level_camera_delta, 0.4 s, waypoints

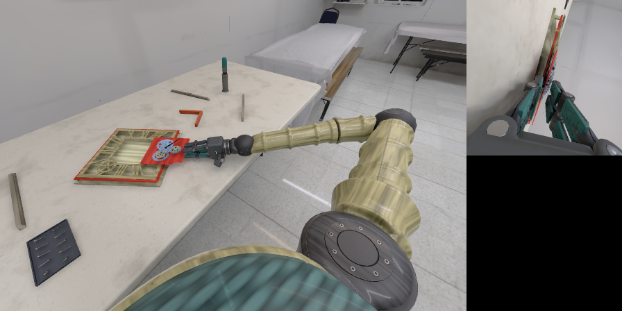R -182 491 521, -99 15 4, -15 -99 1, 18. Base. Head -37 45. Camera 1290, 0 71 71, 100 0 0

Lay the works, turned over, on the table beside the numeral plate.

R486504502500500500500 B500500500
